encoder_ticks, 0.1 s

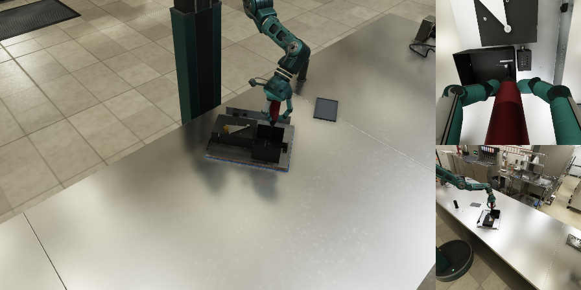R joints 15 43 41 -41 -76 -97, 572 -212 152, -1 -2 -100, 1 100 -2, 29, tips 0 -22 152, 20 11 152, -20 11 152. Torso joints 797. Base. Camera 1154 -1002 932, -54 48 -69, 67 74 0
2222,2533,2516,1576,1181,943,29,0,-22,152,20,11,152,-20,11,152,797,0,0,2048

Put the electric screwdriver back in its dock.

2221,2519,2578,1582,1145,912,13,0,2,139,-13,-7,129,13,-6,130,798,0,0,2048
